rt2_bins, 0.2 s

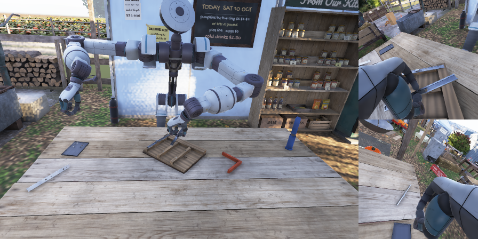R 568 -582 255, 0 0 -100, 86 -51 0, 0, tips 24 50 133, 28 67 135, 9 55 89. L 572 -2 121, -14 16 -98, 39 92 10, 3, tips 24 -41 134, 27 -72 135, 9 -56 78. Base. Camera 1658 -118 750, -90 10 -43, 9 100 5

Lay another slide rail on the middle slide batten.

0 128 128 128 128 128 128 255 128 128 128 128 128 128 128 128 128 121 113 124 113 118 106 255 128 128 128 128 128 128 128 128 128 128 128 128
